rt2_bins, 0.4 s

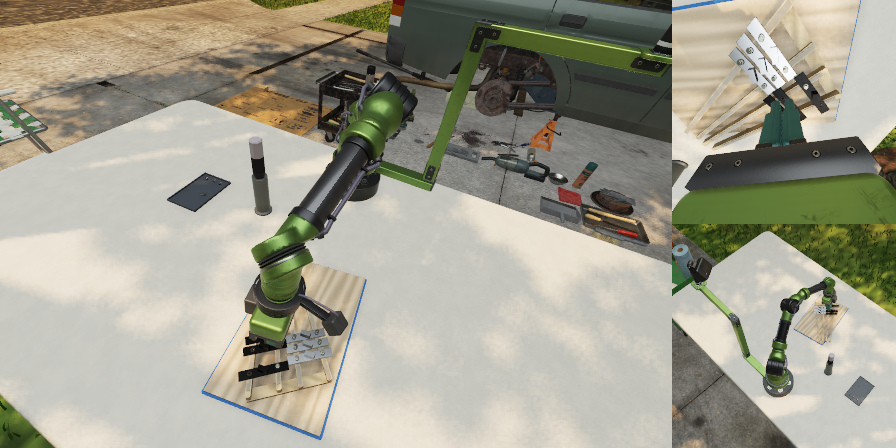R 543 111 67, 3 -9 -100, 97 25 0, 6. Camera 721 275 562, -66 -29 -69, -47 88 8

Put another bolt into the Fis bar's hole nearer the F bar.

0 127 132 126 128 128 128 255
